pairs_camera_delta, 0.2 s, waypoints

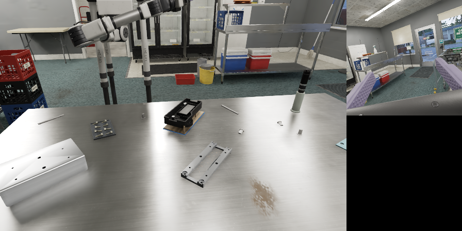R 80 -606 1065, 74 -49 45, 64 33 -69, 110. Base. Camera 520, -1 -88 -47

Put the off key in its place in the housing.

position x=+26 y=+35 z=-56 rotation rx=+15.6 ry=+10.4 rz=+11.1
